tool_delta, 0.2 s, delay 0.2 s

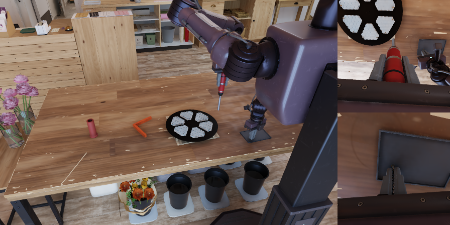R 457 863 986, -1 100 0, 88 1 48, 2. L 265 558 1046, -1 100 0, 98 1 20, 29. Base. Camera 1644, -1 58 82, 100 1 0

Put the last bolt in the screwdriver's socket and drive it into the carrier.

R519493463523511477499 L500500499500500500471 B500500500
